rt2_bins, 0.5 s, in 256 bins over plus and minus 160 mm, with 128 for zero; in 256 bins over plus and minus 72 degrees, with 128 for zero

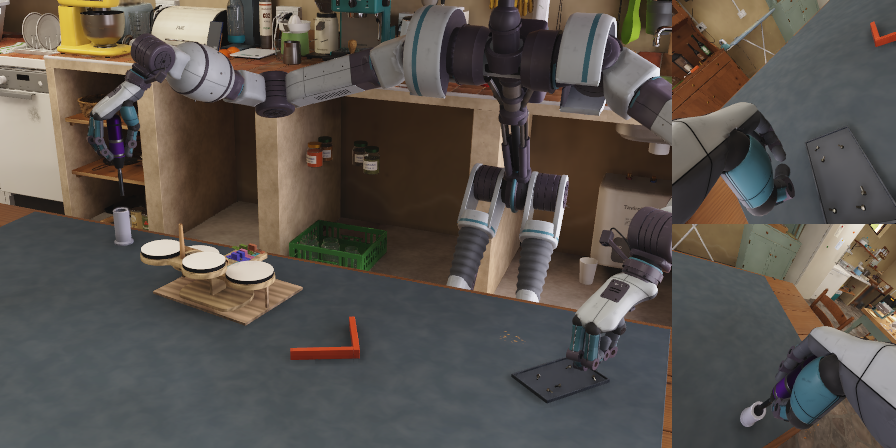R 582 -822 1005, -1 4 -100, 73 -68 -4, 25, tips 22 36 153, 33 80 154, 9 82 154. L 781 361 830, 0 0 -100, -91 42 0, 0, tips 24 -44 134, 27 -72 136, 9 -54 93. Base. Camera 2017 472 1547, -84 -41 -37, -44 90 0

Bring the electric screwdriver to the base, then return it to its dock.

0 127 122 127 128 128 127 234 128 128 128 128 128 128 128 128 128 128 128 128 128 128 128 255 128 128 128 128 128 128 128 128 128 128 128 128
